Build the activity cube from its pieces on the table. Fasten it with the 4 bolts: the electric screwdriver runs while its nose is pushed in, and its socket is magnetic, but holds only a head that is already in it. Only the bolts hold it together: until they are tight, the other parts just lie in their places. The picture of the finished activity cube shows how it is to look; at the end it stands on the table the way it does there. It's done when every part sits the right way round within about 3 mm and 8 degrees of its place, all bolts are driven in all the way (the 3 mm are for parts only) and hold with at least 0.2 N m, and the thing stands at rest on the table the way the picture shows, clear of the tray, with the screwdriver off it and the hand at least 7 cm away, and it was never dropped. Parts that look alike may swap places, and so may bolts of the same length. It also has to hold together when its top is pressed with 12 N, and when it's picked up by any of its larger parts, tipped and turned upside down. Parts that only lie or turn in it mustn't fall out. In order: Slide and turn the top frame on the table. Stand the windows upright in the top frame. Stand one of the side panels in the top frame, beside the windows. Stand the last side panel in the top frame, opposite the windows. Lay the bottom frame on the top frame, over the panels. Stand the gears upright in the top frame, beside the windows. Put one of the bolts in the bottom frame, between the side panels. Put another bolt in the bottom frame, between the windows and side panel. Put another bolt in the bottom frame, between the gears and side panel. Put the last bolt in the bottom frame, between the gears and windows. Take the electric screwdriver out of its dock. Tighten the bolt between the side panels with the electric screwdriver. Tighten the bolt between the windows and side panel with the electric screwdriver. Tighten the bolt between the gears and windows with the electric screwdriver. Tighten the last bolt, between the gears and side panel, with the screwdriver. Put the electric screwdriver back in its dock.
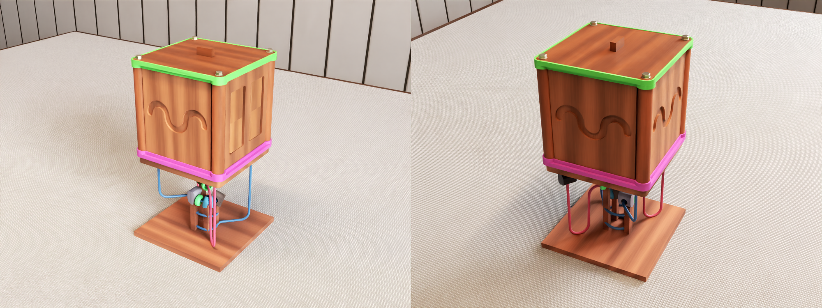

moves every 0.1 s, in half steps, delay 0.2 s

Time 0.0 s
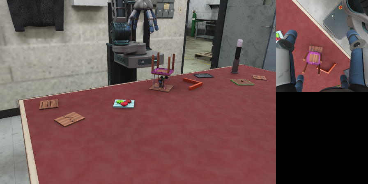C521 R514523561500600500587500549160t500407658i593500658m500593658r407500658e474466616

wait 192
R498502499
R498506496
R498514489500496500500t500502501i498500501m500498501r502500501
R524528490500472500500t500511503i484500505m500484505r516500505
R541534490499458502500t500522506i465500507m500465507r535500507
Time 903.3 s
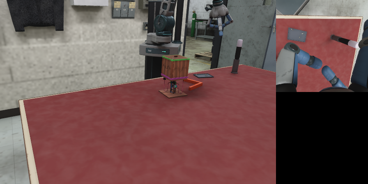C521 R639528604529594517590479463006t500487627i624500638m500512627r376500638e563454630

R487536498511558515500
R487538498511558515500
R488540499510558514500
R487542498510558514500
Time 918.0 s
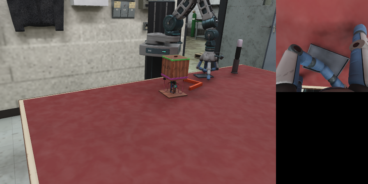C521 R626599601500600499402500518000t500493626i609500650m500507626r403500656e603468621

R467434491500472500500
R458426487500468500500
R451426480502466501500
R445428471502462501500
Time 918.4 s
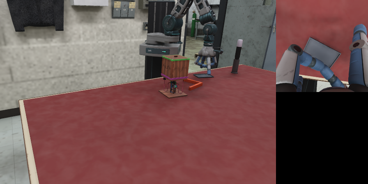C521 R621589600500600499400500503000t500493626i609500650m500507626r403500656e593462625

R442430464502462501500e428478525
R441432459502462501500t500502499
R440436453502460501500
R438442446502460501500
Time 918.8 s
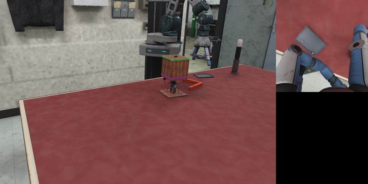C521 R611575595500600499402500480000t500493626i609500650m500507626r403500656e576455631

R437448443499460502500
R438454442499460502500t500501499
R439460440502462501500
R438464435502462501500
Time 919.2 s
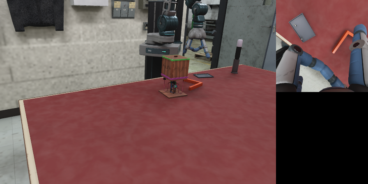C521 R598562585500600499412500452000t500494626i609500650m500507626r403500656e564453633

R440470433500462500500m500497498
R440474433500460500500
R440478429499460502500
R444482424499460502500t500502499
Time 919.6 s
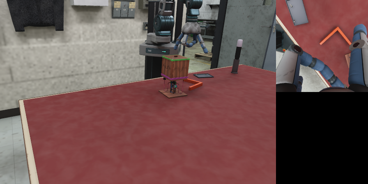C521 R583553570500600500432500426000t500494626i609500650m500507626r403500656e556454628

R446484420500458500500
R447490419500456500500
R450496418497456500500
R456500417497454500500
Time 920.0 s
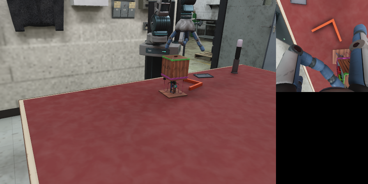C521 R571548554500600500458500409000t500494627i609500650m500507627r403500656e551456618

R460504418500452500500
R464512416500448500500
R470518418497448500500
R480520427497450500500i502500499r498500499
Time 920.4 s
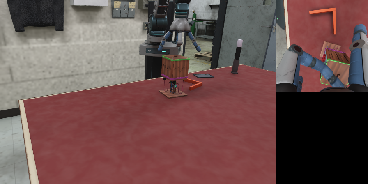C521 R560548537500600501492501400000t500494627i609500650m500507627r403500656e547462604

R491518440497456500500i503500498r495500498
R498512457497468500500r494500498
R500508476498480499500i503500498r495500498
Rr497500498
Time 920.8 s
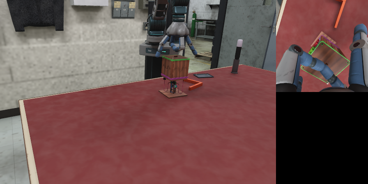C521 R556551523500600501525501403000t500494627i610500650m500507627r402500655e546473591

Rr498500499
hold
hold
hold
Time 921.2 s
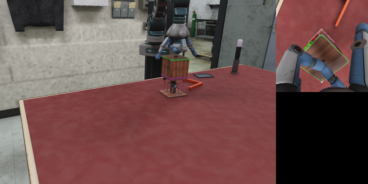C521 R556553518500600500537500407000t500494627i613500648m500507627r396500652e546475588

hold
Ri501500499
hold
R501504498499500502500
R501508498
R502510497
R500508497500498500500
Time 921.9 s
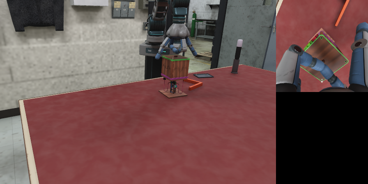C521 R555553518500600500536500407000t500494627i613500647m500507627r395500652e546475589

R500506497
R500504500
R500502500
hold
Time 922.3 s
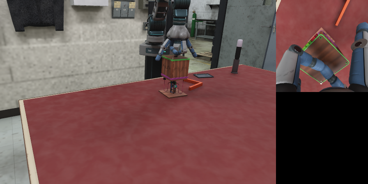C521 R556555517500600499537500407000t500494627i613500647m500507627r395500652e546476588

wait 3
Rt500501499m500498499
Rt500501500m500499500
Rt500498500m500502500
Rt500496500m500504500
Rt500492500i502500499m500508500r497500498
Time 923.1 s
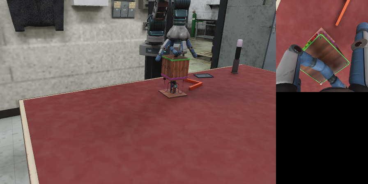C521 R556555517500600499537500407000t500494627i613500647m500507627r395500652e546476588

Ri506500495r489500493
Ri506500495r486500490
Ri506500495r488500491
Ri506500495r491500492
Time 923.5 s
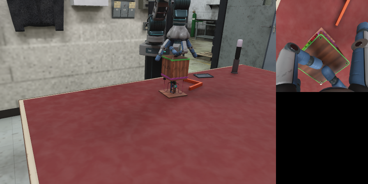C521 R556555517500600499537500407007t500487627i615500646m500513627r391500650e546476588

R498500499501500498500r494500495
R494502498502500494500i503500497m500500501
R491504496504500491500r498500498
R491504496505500489500
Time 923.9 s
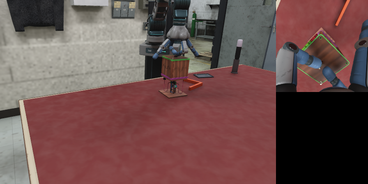C521 R556555517500600500537500407010t500486627i622500640m500515627r378500640e546476588

R494506498504500491500
R496506499502500494500
R497504500
R500504500
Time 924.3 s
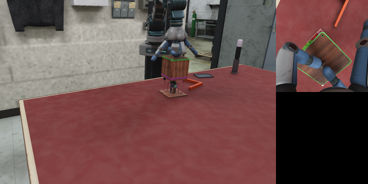C521 R554556517507600503537500407010t500486627i624500639m500515628r376500638e542479585

hold
hold
hold
hold
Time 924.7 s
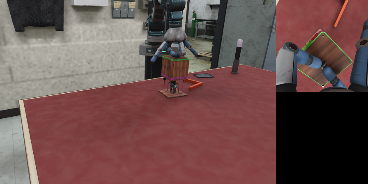C521 R554557516508600503537500407010t500486627i624500638m500515628r376500638e541480585

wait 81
R502500501498500503500m500498499
R502500501495500507500t500501499i498500502m500498498r503500503
R502500501497500508500i496500504m500498498r504500504
Ri495500504r506500505
R500500500i496500503r507500505
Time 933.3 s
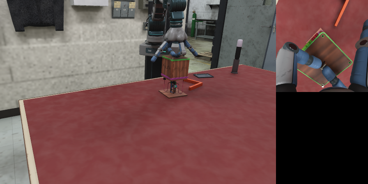C521 R554557517505600501537499407008t500486627i623500639m500513627r377500639e542478586

Ri497500503r505500504
Ri494500504r506500504
hold
Ri497500502
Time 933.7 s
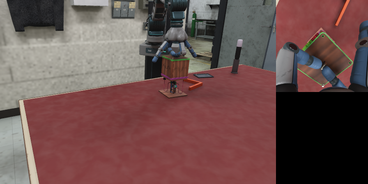C521 R554557517504600501537500407007t500486626i618500644m500513626r384500645e543478586

Ri497500502r501500501
hold
hold
hold
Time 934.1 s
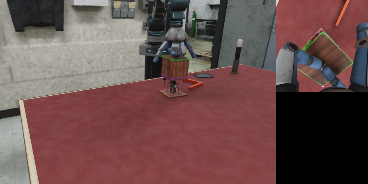C521 R554557517504600501537500407007t500486626i613500647m500513626r388500647e543478586

hold
hold
hold
hold
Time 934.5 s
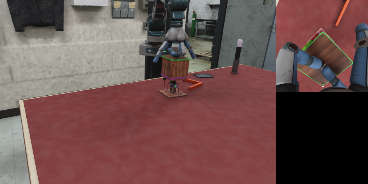C521 R554557517504600501537500407007t500486626i611500648m500513626r388500648e543478586

hold
hold
hold
hold
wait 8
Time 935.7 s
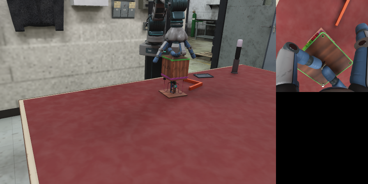C521 R554557517504600501537500407007t500486626i611500648m500513626r388500648e543478586

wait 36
Ri501500499r499500500
Rt500500501i506500496m500501501r495500496
R500498500t500499501i510500493m500502501r490500492
Ri510500492r492500493
R500498500i507500494m500502501r494500495
Rm500501501r496500496
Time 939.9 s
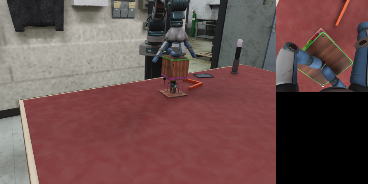C521 R554557517504600501537500407008t500486627i617500644m500513626r383500644e543478586

hold
hold
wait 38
R500502500500500497500
R500502500501500496500
